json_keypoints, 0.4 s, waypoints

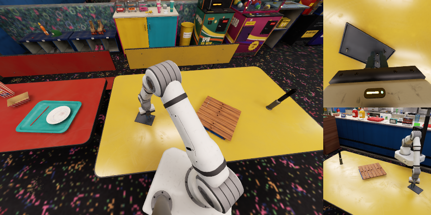R 358 444 23, -6 -5 -100, 68 -74 0, 13. Base. Head 22 55. Camera -9 178 785, 53 22 -82, 38 -92 0
{"arm": {"points": [365.2, 450.4, 142.4, 346.7, 456.1, 22.8, 369.0, 431.8, 22.7]}, "base": [0.0, 0.0, 0.000], "head": [0.391, 0.959]}

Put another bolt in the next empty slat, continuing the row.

{"arm": {"points": [365.7, 449.8, 133.6, 347.2, 455.6, 14.0, 369.5, 431.2, 14.0]}, "head": [0.390, 0.958]}
